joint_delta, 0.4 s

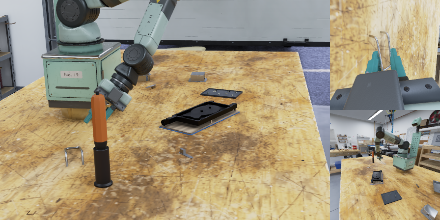R joints 8 64 -45 121 -15 15 47, 162 -414 105, -51 -47 -72, -73 -20 65, 24. Camera 637 -1728 570, -19 94 -30, 98 19 -2

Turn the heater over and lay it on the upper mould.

R540552494520514435514500
